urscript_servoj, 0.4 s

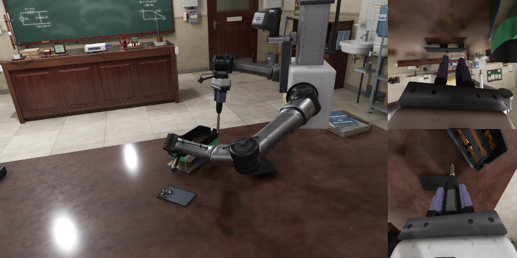R joints 98 9 -77 105 97 -95 64, 405 77 322, 7 12 -99, 56 -83 -6, 29. L joints 65 53 -72 84 124 -102 58, 470 297 119, -56 -52 -65, 51 -83 22, 19. Torso joints 260. Base. Camera 248 1432 779, 19 -89 -41, -98 -19 -6
servoj([1.7179, 0.1542, -1.3363, 1.8318, 1.6964, -1.6655, 1.1147]) # right
rq_move(176) # right
servoj([1.1291, 0.9285, -1.2483, 1.4607, 2.1603, -1.7727, 1.0128]) # left
rq_move(204) # left
set_torso([0.260])
set_base([0.000, 0.000, 0.0000])

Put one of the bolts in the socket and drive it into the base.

servoj([1.7107, 0.2176, -1.3516, 1.7504, 1.7168, -1.7257, 0.9799]) # right
rq_move(254) # right
servoj([1.2080, 0.8857, -1.2932, 1.3620, 1.9297, -1.8028, 0.7319]) # left
rq_move(212) # left
set_base([0.000, 0.000, -0.0004])
